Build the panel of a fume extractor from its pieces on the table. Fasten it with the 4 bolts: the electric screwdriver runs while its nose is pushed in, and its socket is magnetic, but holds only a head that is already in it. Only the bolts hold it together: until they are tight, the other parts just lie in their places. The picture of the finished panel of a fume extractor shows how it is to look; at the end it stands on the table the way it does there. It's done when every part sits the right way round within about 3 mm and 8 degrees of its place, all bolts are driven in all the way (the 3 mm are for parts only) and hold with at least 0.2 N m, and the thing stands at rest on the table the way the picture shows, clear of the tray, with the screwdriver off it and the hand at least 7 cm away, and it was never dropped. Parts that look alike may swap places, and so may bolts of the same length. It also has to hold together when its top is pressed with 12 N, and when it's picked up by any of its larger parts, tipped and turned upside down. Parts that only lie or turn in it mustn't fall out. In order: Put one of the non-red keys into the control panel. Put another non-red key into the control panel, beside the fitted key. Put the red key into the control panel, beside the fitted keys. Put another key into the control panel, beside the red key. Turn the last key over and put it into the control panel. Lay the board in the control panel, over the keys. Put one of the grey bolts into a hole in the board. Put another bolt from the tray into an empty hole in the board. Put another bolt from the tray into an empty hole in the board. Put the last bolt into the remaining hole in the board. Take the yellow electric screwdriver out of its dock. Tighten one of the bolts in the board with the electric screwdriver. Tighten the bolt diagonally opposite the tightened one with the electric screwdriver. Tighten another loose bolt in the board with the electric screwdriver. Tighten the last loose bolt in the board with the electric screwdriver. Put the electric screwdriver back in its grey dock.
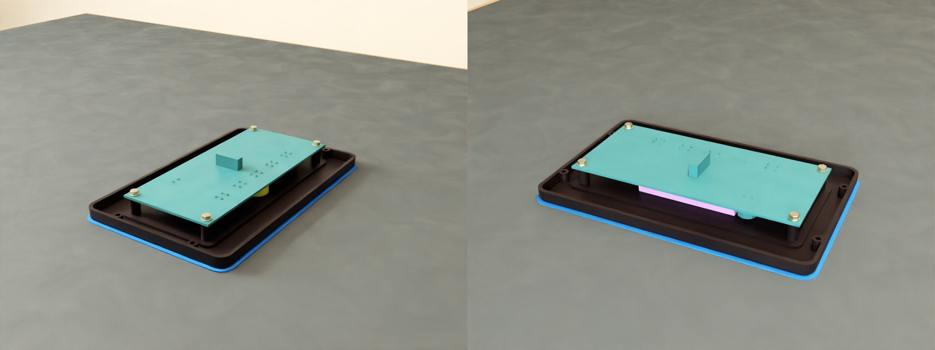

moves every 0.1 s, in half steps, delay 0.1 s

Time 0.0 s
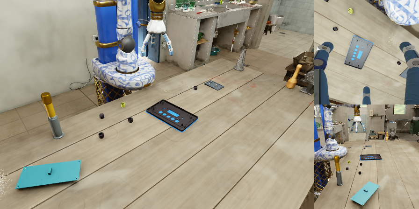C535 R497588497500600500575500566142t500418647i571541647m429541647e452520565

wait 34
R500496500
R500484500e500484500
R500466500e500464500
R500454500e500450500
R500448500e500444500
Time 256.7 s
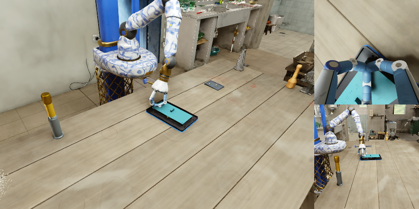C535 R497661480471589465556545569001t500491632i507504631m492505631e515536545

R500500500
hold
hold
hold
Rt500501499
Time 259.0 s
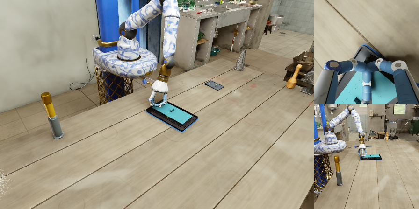C535 R498661481475592470558540571000t500491632i506503632m493505632e510533540

R497498495521500483500
R497498495521500483500
R497500495521500483500
R497500495520500485500
R495500495518500484500t500502499
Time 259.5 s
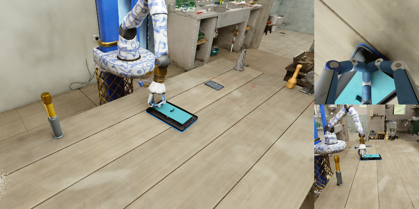C535 R498661480488598486562518576000t500492632i506503632m493504632e491528525

R497500497511500488500
hold
hold
hold
hold
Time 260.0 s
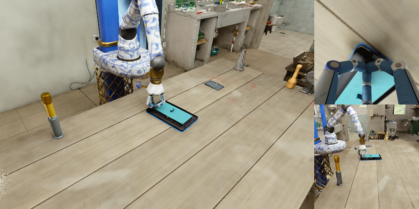C535 R497661480496600495563507577000t500492632i506504632m493504632e481528520

hold
hold
hold
R500500500502500500500
R500502500502500499500
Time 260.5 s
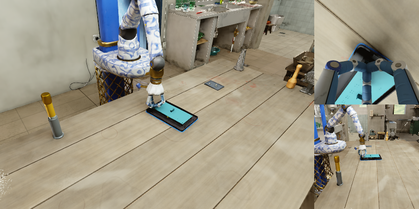C535 R497661480496600495563506577000t500492632i506504632m493504632e481528519

R500504500505500497500
R500502500505500495500
R499502498505500495500
R499504498505500495500
Rt500501500i499500500
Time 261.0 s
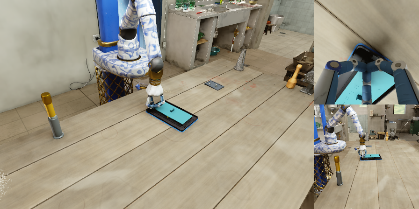C535 R497662480499600499563502578000t500492632i506503631m493504632e478529517

Rt500499500i501500500m499500500
Ri501501500
Rt500498500i502501500m498501500
Rt500497500i503502500m497502500
Rt500496500i503502500m496502500
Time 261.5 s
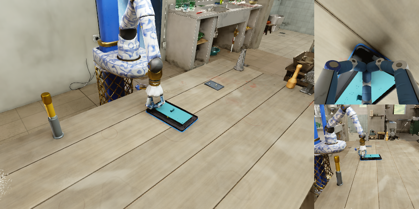C535 R497663480500600500563500578002t500491632i508504631m492505632e477530516

Rt500495500i504503500m496502500
Ri504502501
hold
Rm499501501
hold
hold
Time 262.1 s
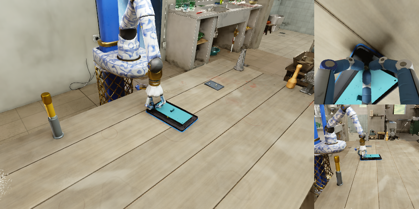C535 R497663480500600500563500578013t500485632i513507632m488508633e477530516

R500498500m499500500
R500494500
R500486498
R502480499t500500501
R506472500
R511464499
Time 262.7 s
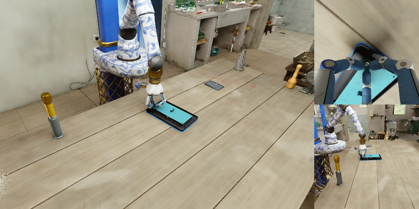C535 R498660479500600500563500578014t500485632i513507632m487508633e476528517

R513460499
R515460498
R513466497
R507476498
R503486497
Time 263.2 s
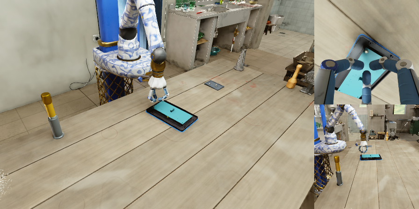C535 R501650479500600500563500578014t500485633i513507632m487508633e475523522

hold
hold
hold
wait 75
R503500503500498500500m501500500
R512500509500496500500
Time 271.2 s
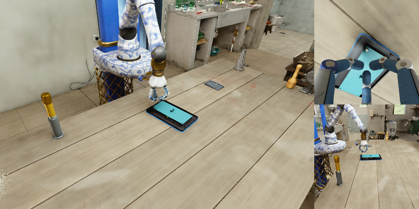C535 R501649479500600500563500578014t500485633i513507632m487508633e475523523

R526500521500494500500
R539500535500492500500
R554502549500488500500
R565502560500484500500
R573504564500482500500
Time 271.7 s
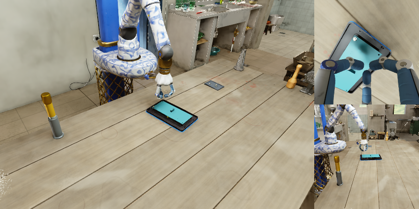C535 R509649486500600500558500582013t500485633i513507632m488508633e479522526

R579506563500482500500
R577508563500482500500e547506526
R575506562500482500500
R575506564500482498500
R574506568500482498500
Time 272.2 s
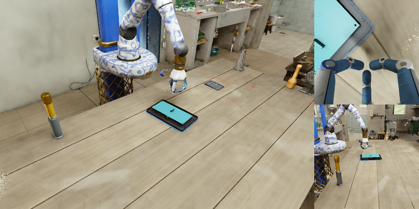C535 R529650503499600500543501590013t500485633i513507632m488508633e491523533

R574504568500482500500
R574500566500482500500
R575500562502482499500
R573500562502482499500
R575502562500482500500
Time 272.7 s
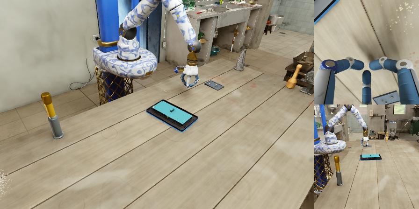C535 R551651522499600500526500597013t500485633i513507632m488508633e501526539

R578504565500482500500e547524533
R581506564500482498500
R579504561500482498500
R579504563500482498500
R578502565499482498500
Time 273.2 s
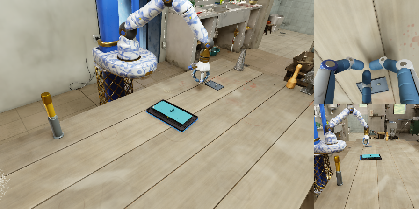C535 R573652539499600501509500600013t500485633i513507632m488508633e513533547

R576500567498482500500
R574500568500484500500
R572500566500484498500
R562500555500486498500
R549500543500488498500
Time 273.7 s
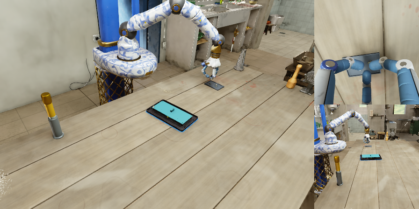C535 R591653555499600500495500600013t500485633i513507632m488508633e525544555

R532500529500492498500
R516500517500494498500
R506498508
hold
hold
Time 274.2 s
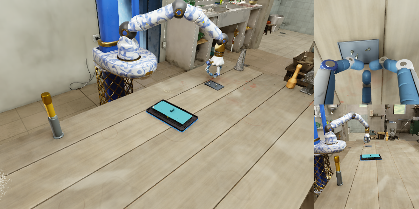C535 R599653562499600500487500599013t500485633i513507632m488508633e529549559

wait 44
R498502500
R496510499
R492520498
R486530497500498500500
R483540496
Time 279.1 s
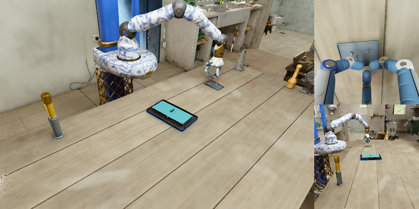C535 R598655562500600500488500599013t500485633i513507632m488508633e529550559

R483544496500498500500
R486540497500498500500
R492530498
R496520499
R500512500
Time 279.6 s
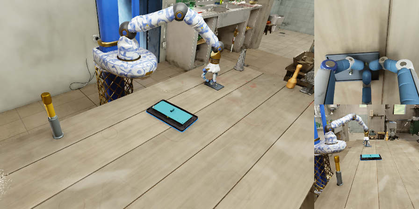C535 R594665561499600500486500599013t500485633i513507632m488508633e530553557

R500506500
hold
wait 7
R500500500
R500502500
R500504500
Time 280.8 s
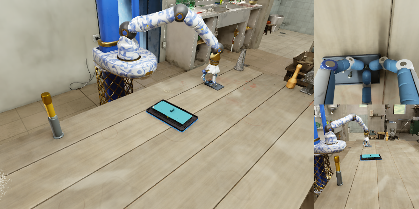C535 R594667561500600500486500599013t500485633i513507632m488508633e530554557

R498504500
R498504500
R500504500
R502506500
R501506502
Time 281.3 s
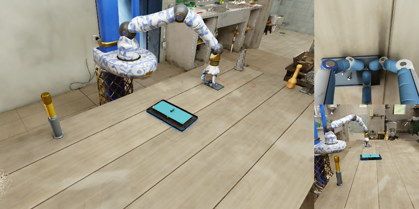C535 R594668561500600500486500599013t500486633i513507632m488508632e531555557

R500498500m499500500
hold
R500500500
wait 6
Rt500503500i498499500m502499500
R500500500500498500500t500502499i498499499m502499499
Rt500502499i497499499m503498499
